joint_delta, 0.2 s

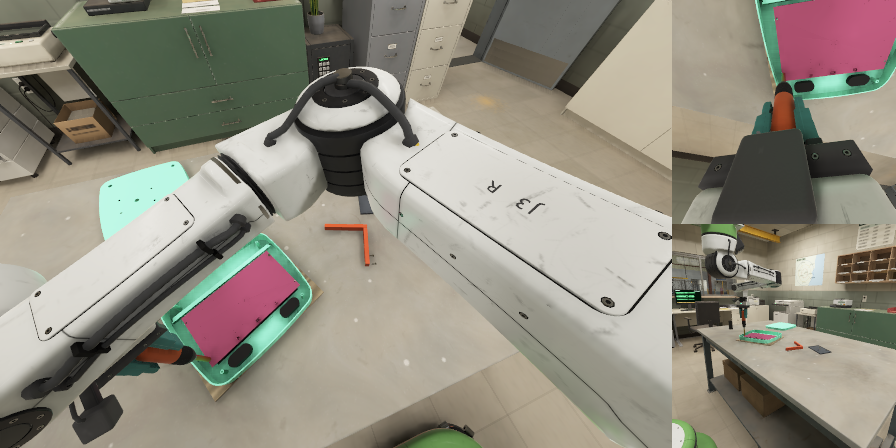R joints -8 86 -100 107 84 -82 86, 635 422 953, -1 -1 -100, 50 -86 0, 30. Torso joints 462. Base. Head -20 56. Camera 509 171 1371, 52 -19 -83, -34 -94 0

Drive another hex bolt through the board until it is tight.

R502497495502493504503471 B500500500
